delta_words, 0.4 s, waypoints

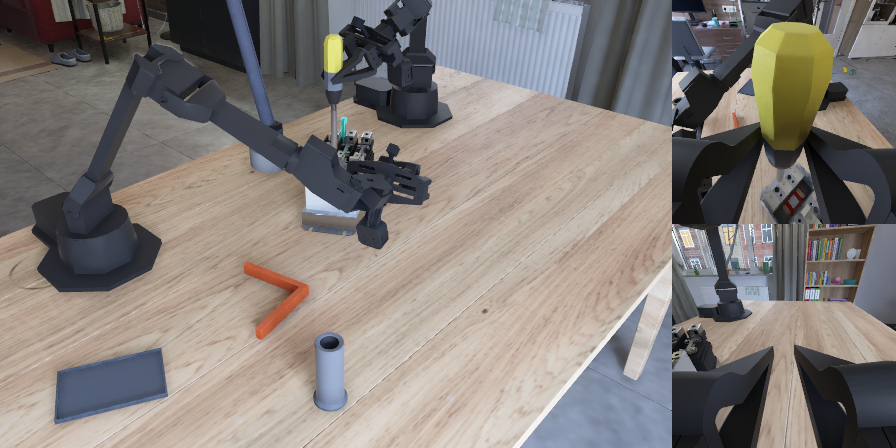R 132 510 975, 56 21 80, 82 -4 -57, 18. L -9 360 1035, -73 49 -47, -53 1 84, 30. Camera 664, 0 54 84, 100 1 0

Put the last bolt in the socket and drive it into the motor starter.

R right 0 L left 37 down 19 away 13 cw 7 close 11
